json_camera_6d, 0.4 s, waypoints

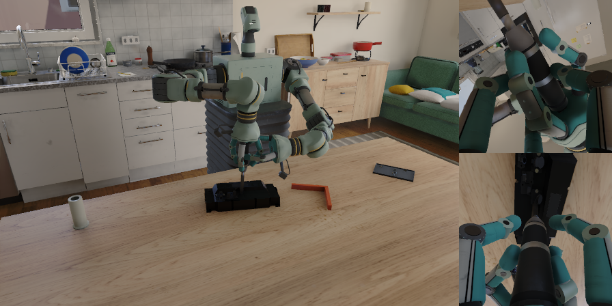R 47 33 1075, -4 90 44, 25 -41 87, 42, tips 0 -29 147, 25 14 147, -25 15 147. L 52 -1 1069, -99 12 -12, 16 44 -89, 20, tips 0 28 146, 7 -11 142, -7 -11 142. Base. Camera 625, -1 -91 -41
{"right": {"position": [0.047, 0.033, 1.075], "rotation": [-0.967, -0.145, 0.210, 0.252, -0.414, 0.874], "gripper": 0.042, "thumb": [0.000, -0.029, 0.147], "index": [0.025, 0.014, 0.147], "middle": [-0.025, 0.015, 0.147]}, "left": {"position": [0.052, -0.001, 1.069], "rotation": [0.057, 0.891, 0.450, 0.157, 0.437, -0.886], "gripper": 0.020, "thumb": [0.000, 0.028, 0.146], "index": [0.007, -0.011, 0.142], "middle": [-0.007, -0.011, 0.142]}, "base": [0.000, 0.000, 0.000]}

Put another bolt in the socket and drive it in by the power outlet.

{"right": {"position": [0.046, 0.033, 1.076], "rotation": [-0.967, -0.146, 0.210, 0.253, -0.414, 0.875], "gripper": 0.011, "thumb": [0.000, -0.010, 0.140], "index": [0.003, 0.001, 0.137], "middle": [-0.003, 0.002, 0.137]}, "left": {"position": [0.052, -0.002, 1.069], "rotation": [0.055, 0.892, 0.449, 0.157, 0.437, -0.886], "gripper": 0.005, "thumb": [0.000, 0.002, 0.133], "index": [-0.001, 0.007, 0.132], "middle": [0.000, 0.007, 0.133]}, "base": [0.000, 0.000, 0.000]}
